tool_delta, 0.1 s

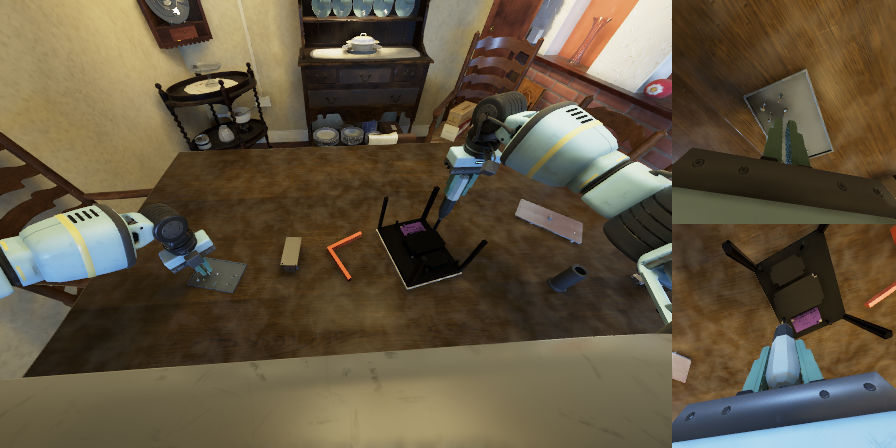R 329 412 467, -1 100 0, -100 -1 -6, 33. L -383 588 321, 0 100 -1, 72 1 69, 7. Base. Camera 629, 0 77 64, 100 0 0

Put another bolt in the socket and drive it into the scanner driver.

R502500501500500500490 L500500500500500500502 B500500500
